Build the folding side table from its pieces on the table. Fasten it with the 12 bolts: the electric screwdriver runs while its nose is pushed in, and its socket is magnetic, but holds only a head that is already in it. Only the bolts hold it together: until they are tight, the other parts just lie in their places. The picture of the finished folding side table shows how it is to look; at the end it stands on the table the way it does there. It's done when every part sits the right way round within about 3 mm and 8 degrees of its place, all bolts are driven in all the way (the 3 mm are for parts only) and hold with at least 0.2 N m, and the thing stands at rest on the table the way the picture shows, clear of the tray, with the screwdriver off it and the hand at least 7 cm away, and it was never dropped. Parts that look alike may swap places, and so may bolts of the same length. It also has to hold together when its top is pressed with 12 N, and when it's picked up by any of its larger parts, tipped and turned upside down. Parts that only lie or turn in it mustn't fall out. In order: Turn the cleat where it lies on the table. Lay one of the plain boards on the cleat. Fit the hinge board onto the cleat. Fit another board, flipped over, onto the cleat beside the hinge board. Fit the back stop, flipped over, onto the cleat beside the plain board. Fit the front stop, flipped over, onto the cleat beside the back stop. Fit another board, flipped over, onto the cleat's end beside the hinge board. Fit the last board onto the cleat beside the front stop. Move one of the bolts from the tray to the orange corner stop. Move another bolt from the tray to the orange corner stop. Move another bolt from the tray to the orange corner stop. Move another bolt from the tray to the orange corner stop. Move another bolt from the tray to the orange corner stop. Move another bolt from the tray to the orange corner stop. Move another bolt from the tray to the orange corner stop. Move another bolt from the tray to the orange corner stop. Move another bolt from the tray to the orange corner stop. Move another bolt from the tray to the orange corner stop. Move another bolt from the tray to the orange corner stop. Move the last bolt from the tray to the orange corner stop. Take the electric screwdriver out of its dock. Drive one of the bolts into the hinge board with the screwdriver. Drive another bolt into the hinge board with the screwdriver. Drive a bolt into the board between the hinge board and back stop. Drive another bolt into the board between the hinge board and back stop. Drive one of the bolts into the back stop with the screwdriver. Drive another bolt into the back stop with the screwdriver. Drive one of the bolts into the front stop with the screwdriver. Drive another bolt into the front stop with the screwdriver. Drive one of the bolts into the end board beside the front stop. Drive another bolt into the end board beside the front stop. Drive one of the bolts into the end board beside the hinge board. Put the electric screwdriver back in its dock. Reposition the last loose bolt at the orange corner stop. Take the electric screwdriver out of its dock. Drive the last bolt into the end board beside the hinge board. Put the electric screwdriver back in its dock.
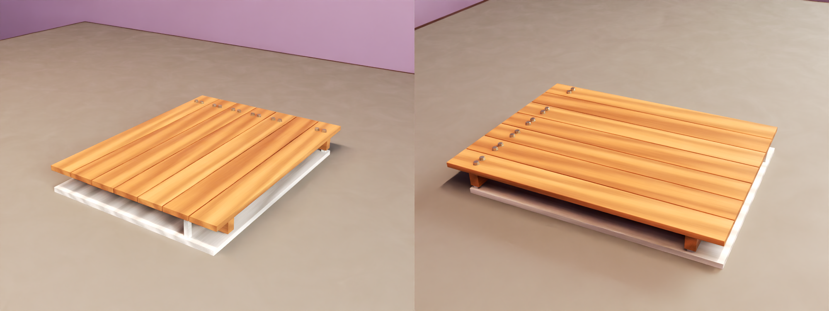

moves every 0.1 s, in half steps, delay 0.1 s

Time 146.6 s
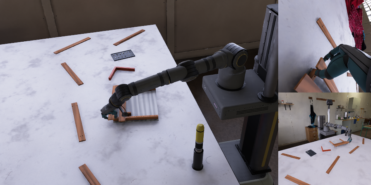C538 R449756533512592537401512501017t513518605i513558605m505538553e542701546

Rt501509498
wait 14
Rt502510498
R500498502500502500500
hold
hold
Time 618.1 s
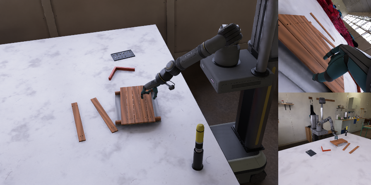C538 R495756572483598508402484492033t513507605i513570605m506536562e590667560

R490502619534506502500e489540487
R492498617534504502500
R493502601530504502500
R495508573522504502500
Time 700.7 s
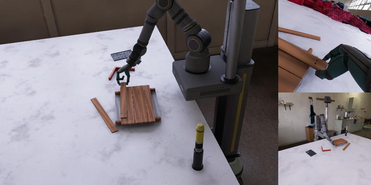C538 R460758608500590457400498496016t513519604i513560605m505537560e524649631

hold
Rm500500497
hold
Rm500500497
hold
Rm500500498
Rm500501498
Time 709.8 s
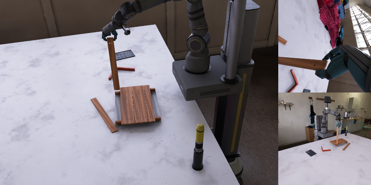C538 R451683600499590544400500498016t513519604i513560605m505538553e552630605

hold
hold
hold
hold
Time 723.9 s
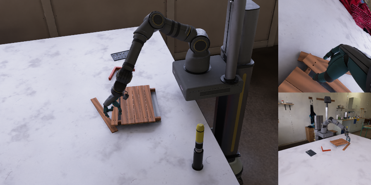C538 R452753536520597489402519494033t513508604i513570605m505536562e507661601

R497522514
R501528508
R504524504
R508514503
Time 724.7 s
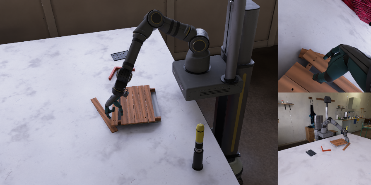C538 R454757538522596481403521493033t513508604i513570605m505536562e506662604

R514500501
R516500501
R514500501
R512498501
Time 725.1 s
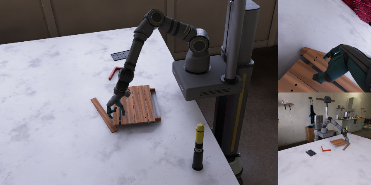C538 R456757538522596482403521493033t513508604i513570605m505536562e507661604

R510498501
hold
hold
hold
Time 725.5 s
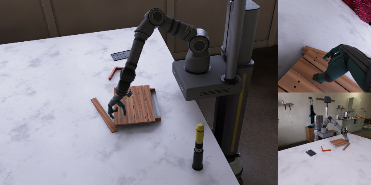C538 R458757538522596481403521493033t513508604i513571605m505536562e507660604

R500500502
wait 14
R498498502
R494496500
R490490505500502500500
R489486517506502500500
R489482539512504499500
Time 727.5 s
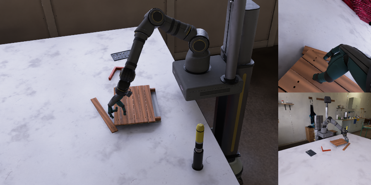C538 R457757538522596482403521493033t513508604i513571605m505536562e507660604

R489486567524506498500
R486492591534510498500
R485496607540512497500e509486511
R486498611544512497500
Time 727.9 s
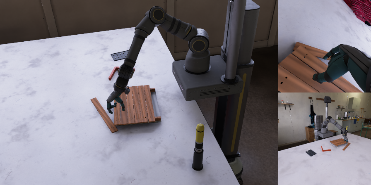C538 R455755546522597490403522498033t513508604i513571605m505536562e509658606

R486498613544512497500
R486498611544512495500
R486500611544512495500
R484502611544510495500
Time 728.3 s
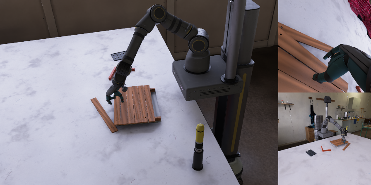C538 R453755566525596513403523511033t513508604i513571605m505536562e510656607

R484504613544510497500e494510500
R484506611544510497500
R487508607542510497500
R490512591536510498500
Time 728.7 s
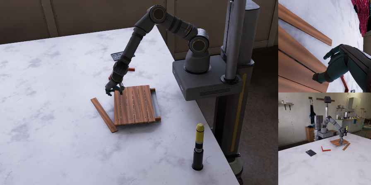C538 R451755582528591531405522520033t513508604i513571605m505536562e509657607

R496516560
R500516532
R505512514
R510506505502500500500
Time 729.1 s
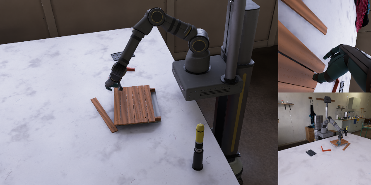C538 R450757594530585543406520527033t513508604i513571605m505536562e508660606

R512502503
R514500501
R510500501
R506500502
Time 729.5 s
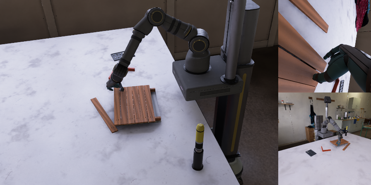C538 R452758594530585544406520527033t513508604i513571605m505536562e508659606

hold
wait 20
R498498500
R494494500
R496480498
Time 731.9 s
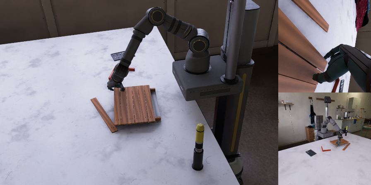C538 R452758594530585544406520527033t513508604i513571605m505536562e509659606

R502468496
R521468487
R541478477
R543492477e512484495
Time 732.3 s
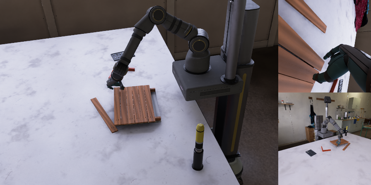C538 R453754593530585544406520527033t513508604i513571605m505536562e511656606

R535504482
hold
hold
hold
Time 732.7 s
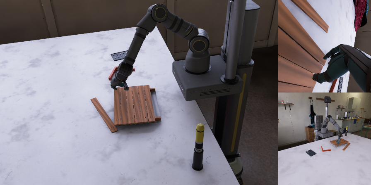C538 R458754590530585544406519527033t513508604i513571605m505536562e511655605

hold
hold
R500500500
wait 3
R500500502
hold
R500502502
hold
R500502500
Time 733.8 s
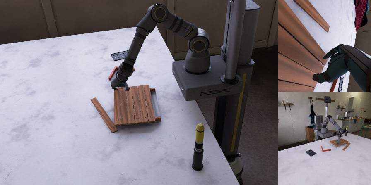C538 R459754590530585544406520527033t513508604i513571605m505536562e511655605

R502502498
R504502496
R506502496
hold
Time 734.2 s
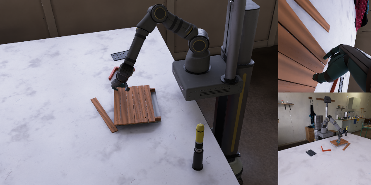C538 R459755590530585544406520527033t513508604i513571605m505536562e511655605

R504502498
hold
R500502500
hold
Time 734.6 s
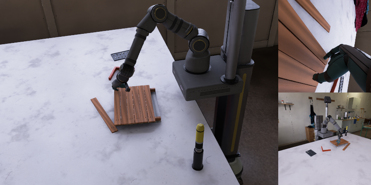C538 R460755589530585544406520527033t513508604i513571605m505536562e511655605

hold
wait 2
Re517482457
hold
hold
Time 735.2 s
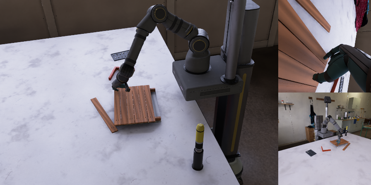C538 R460755589530585544406520527033t513508604i513570605m505536562e511655604

hold
hold
hold
hold
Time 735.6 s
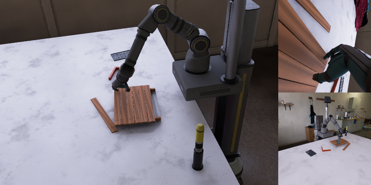C538 R460755589530585544406520527033t513508604i513570605m505536562e513653599

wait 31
R500498502
R500492502
R500486502
R498474500500500494500
R496470500497498486500
R494472498494494472500
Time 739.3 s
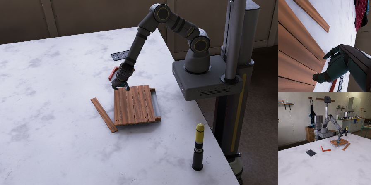C538 R459752589532584544406522527033t513508604i513570605m505536562e514652600

R492478497489488461500
R489484493485484451500
R485488487478478447500
R481488483470474448500
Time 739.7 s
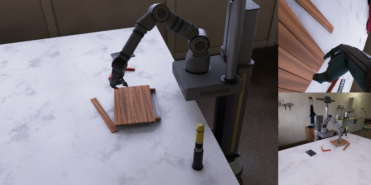C538 R459749588545579542411540520033t513508604i513570605m505536562e513653603

R477488482465470454500
R471484480457468463500
R466482478454466471500
R460480477453464481500
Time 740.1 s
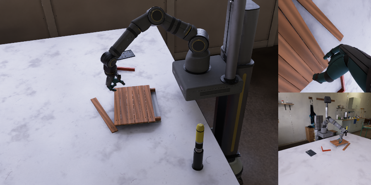C538 R455747585558574534423564493033t513508604i513570605m505536562e507661610

R456476473451460491500
R452472471450458501500
R446466470451458511500e493528543
R444464472453458519500
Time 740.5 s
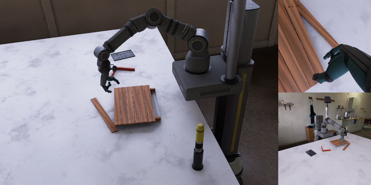C538 R449744580555579528429562465033t513508604i513570605m505536562e506665614

R442462474456460527500
R440462476460460535500
R438460478465462540500
R437456480469464546500
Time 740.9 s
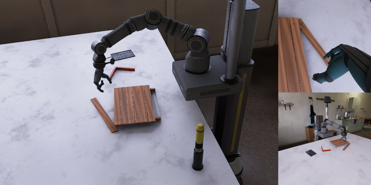C538 R438738576535592517434537435033t513508604i513570605m505536562e505668621

R437454480473464550500
R439454482477466552500
R445458486481470549500
R455466489487478541500
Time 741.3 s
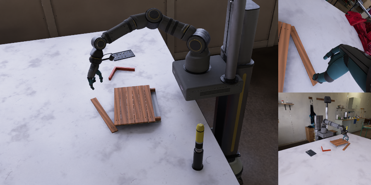C538 R427731572507599509441511420033t513508604i513570605m505536562e506669626

R468474494490486531500
R482484497495492518500
hold
hold
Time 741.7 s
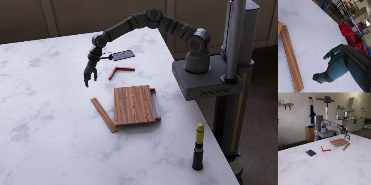C538 R423728571493600505445500416033t513508604i513570605m505536562e507670628

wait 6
Ri500501500
Rt500496501i500506501
Rt500489501i500512501
Rt500485499i500514499
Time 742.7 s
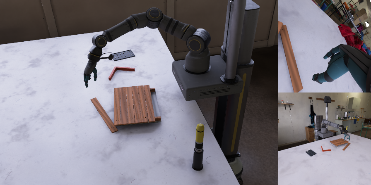C538 R423728571493600505446500416038t513505605i513575606m505536562e507670628

Rt500486498i500511498
hold
Rt500496499
hold
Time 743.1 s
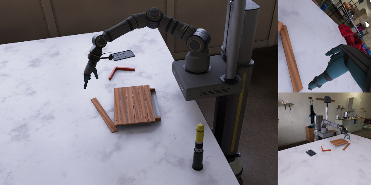C538 R423728571493600505446500416060t513489603i512589604m505536562e507670628

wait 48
R500500500e503482484
Re506466470
Re509454457
Re509454453
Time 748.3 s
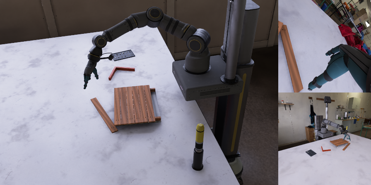C538 R423728571493600505446500416060t513489603i512589604m505536562e507668626

Re509458449
Re508462447
Re508466445
Re508472445
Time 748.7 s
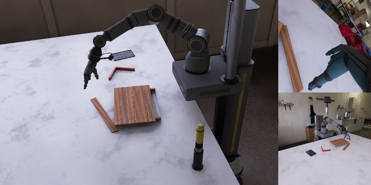C538 R423728571493600505446500416060t513489603i512589604m505536562e509660617

Re508476443
hold
R498496500
hold
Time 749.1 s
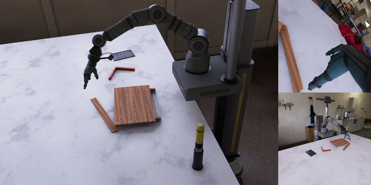C538 R423728571492600505446500416060t513489603i512589604m505536562e510657610

hold
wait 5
Rt500502501i500498501
R502506498498502498500t500509500i500491499
R506514494494504496500t500513496i500487495
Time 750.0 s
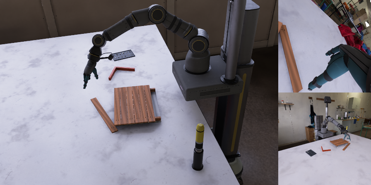C538 R423728571492600505446500416060t513490603i512588604m505536562e510657610

R513532485487510491500t500512494i500489491
R518550477479516487500i500490488e492512505
R526570466475524484500t501501493i500497494
R529582460473530482500i500497496
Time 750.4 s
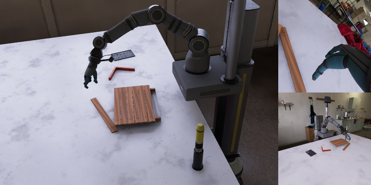C538 R425733568497600498441497419030t516511604i513570594m505536562e509658610

R533590456475536480500i500499498
R535592454476542478500t498497490
R535592454482544477500t499502493
R535592454487546479500t500502498i500499500
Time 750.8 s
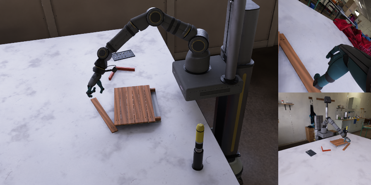C538 R430747561506599484426494433033t513507595i513569591m505536562e507662610

R531590460493542482500t500502501i500496500m500500499
R526584468495534486500t500504501i501494499m500500497
R518572477497522490500t500502497i500501500m500500501
R509558485m500500501
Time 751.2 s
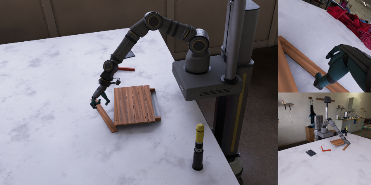C538 R434759555511597478414498449029t513509594i513565591m505537561e505665608

R503542490500506498500
R502528496t500499499
R500516498
hold
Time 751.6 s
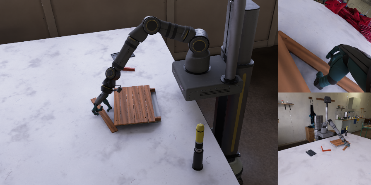C538 R436767553512596477411500454029t513510591i513568591m505536562e502670607

hold
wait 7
R500500502
R500502502
hold
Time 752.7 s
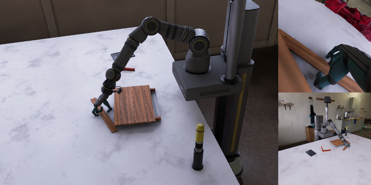C538 R435768553512597477411500454029t513510591i513568591m505536562e502671607

R500502500t500503500i500497500
Rt501509500i501491500
Rt501512500i501488500
Rt501510500i501488500
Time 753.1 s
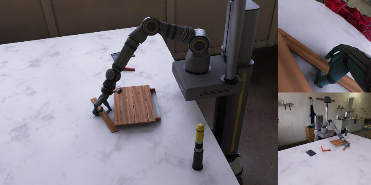C538 R435768553512597477411500454021t513515591i514563592m505536562e502671607

Rt500502500i500495500
Rt499497499i500498498
R500502502t500502498i501494496m500500498
Rt501508497i502490495m500500497
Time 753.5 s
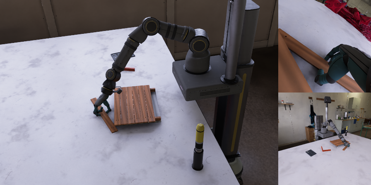C538 R435768553512597477411500454018t513516591i514557591m505537562e502671607

R500502502t501509497
Rt501512496i502488496m500500497
hold
Rm500500497
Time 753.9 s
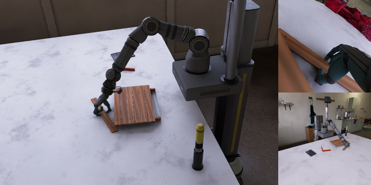C538 R436768553512597477411500454017t514518591i515558591m505537558e502671607

R500502500
Rm500500497
hold
Rm500500498
Rm500501498
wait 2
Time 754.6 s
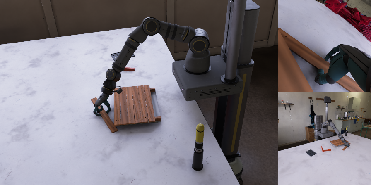C538 R436768553512597477411500454017t514518591i515558591m505537553e502671607

hold
hold
Re497506512
hold
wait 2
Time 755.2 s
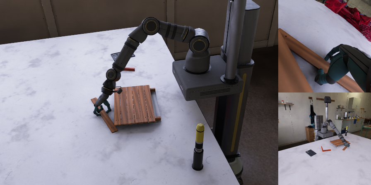C538 R436768553512597477411500454017t514518591i515558591m505538553e502671608

hold
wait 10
R498502500
R494502500
R488502503
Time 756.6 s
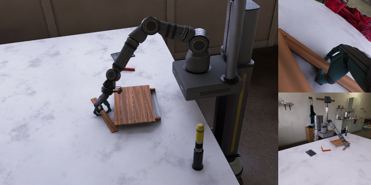C538 R436768553512597477411500454017t514518591i515558591m505538553e502672608

R480502505
R474502508
R469502510
R467500512
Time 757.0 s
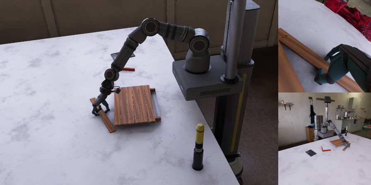C538 R432768554512597477411500454017t515518591i515558592m505538553e501673607

R467498510
R472490508
R478478505
R488456503
